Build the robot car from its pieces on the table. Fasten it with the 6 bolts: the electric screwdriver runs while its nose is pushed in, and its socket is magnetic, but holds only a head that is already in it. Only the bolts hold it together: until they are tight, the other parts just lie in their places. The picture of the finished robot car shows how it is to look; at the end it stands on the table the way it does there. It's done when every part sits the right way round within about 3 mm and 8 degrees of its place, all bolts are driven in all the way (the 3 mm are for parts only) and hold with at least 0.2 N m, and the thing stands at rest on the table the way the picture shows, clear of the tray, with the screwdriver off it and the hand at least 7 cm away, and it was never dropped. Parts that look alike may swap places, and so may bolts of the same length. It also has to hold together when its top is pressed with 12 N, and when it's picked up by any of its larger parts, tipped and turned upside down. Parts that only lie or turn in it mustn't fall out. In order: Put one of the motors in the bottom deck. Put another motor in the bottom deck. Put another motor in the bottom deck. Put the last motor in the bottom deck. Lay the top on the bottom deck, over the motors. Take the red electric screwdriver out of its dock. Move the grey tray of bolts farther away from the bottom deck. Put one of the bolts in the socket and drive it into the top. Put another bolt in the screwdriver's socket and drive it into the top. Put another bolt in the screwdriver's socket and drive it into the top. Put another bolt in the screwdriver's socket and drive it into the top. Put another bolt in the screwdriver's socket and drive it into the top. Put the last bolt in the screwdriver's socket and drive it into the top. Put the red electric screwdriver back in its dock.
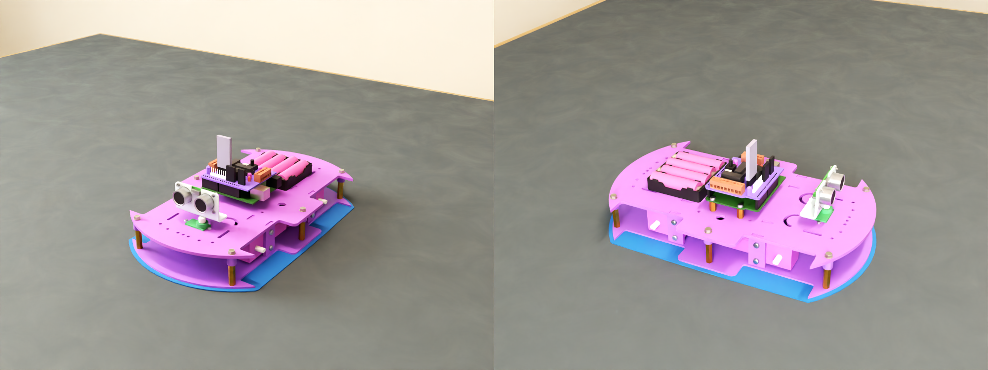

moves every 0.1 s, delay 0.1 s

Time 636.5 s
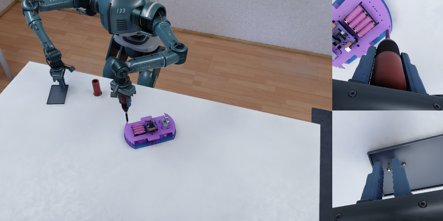C548 R356837607506600502503502400014e323747663 L454794535503600500416502554036e516752574

R500508500
R500506500
R500505500
R500504500
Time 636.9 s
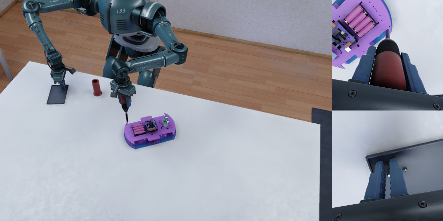C548 R356840607506600502504502400009e323749662 L454794535503600500416502554036e516752574

hold
R500503501
R500502501
R500501501
R500501500501500500491
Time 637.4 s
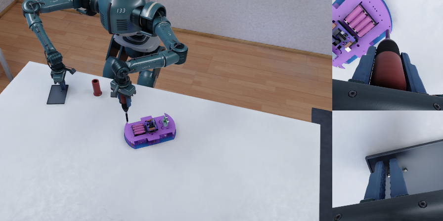C548 R356841607506600502504501400009e323749662 L454794535503600500416502554036e516752574

hold
R500501501500500500500
hold
hold
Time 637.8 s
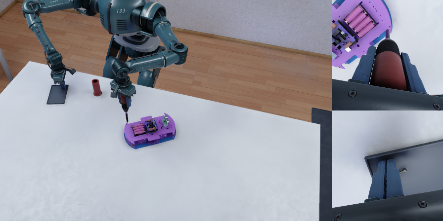C548 R356841607506600502504502400001e323749662 L454794535503600500416502554036e516752574

hold
hold
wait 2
Re489548518
Le500499500
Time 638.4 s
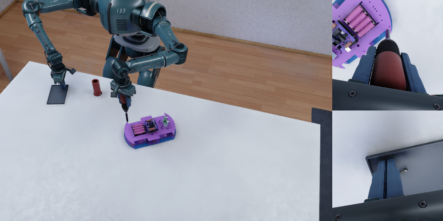C548 R356841607506600502504502400001e323749662 L454794535503600500416502554036e516752574

Re495523510
hold
hold
hold
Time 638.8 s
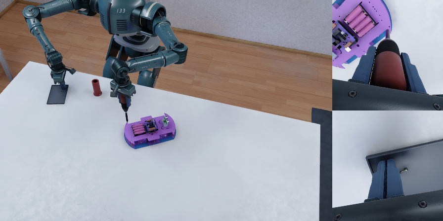C548 R356841607506600502504502400001e320761667 L454794535503600500416502554036e516752574

hold
hold
hold
hold
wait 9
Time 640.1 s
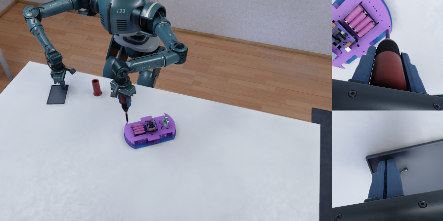C548 R356841607506600502504502400001e320761667 L454794535503600500416502554036e516752574

hold
hold
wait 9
L500499499
L501498497500500499500
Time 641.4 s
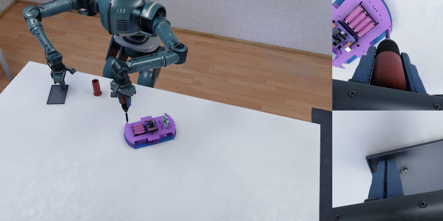C548 R356841607506600502504502400001e320761667 L454794535503600500416502554036e516752574

L502497495
hold
L500499499499500500500
L500499500
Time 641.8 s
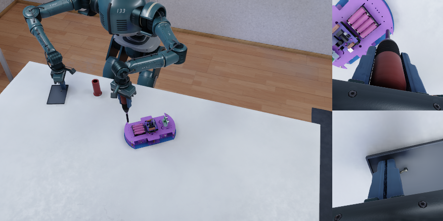C548 R356841607506600502504502400001e320761667 L455793533504600500416503554036e516752574

hold
hold
hold
hold
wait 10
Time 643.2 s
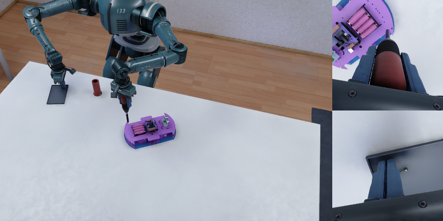C548 R356841607506600502504502400001e320761667 L455793533504600499416504554036e516752574

hold
hold
hold
hold
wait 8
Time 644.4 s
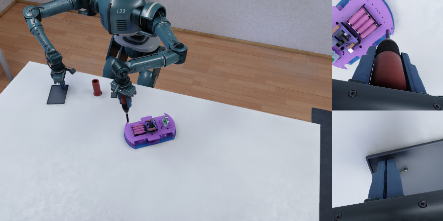C548 R356841607506600502504502400001e320761667 L455793533504600499416504554036e516752574

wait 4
L499500500
L497501501
L495502501
L494503502
L495505501
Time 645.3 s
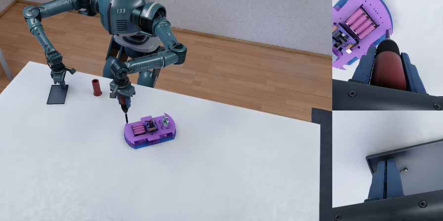C548 R356841607506600502504502400001e320761667 L453794534504600499416504554036e515753574

L497507501
L498506501
L499504501
hold
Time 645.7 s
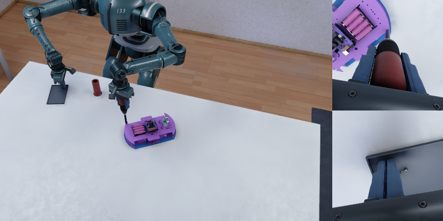C548 R356841607506600502504502400001e320761667 L452797534504600499416504554036e514753574

L500499499
L500498500
hold
L500500501
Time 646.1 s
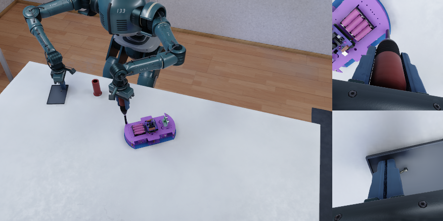C548 R356841607506600502504502400001e320761667 L452797534504600499416504554036e514754574

L500501501
L499501500
L499501500
L499501499
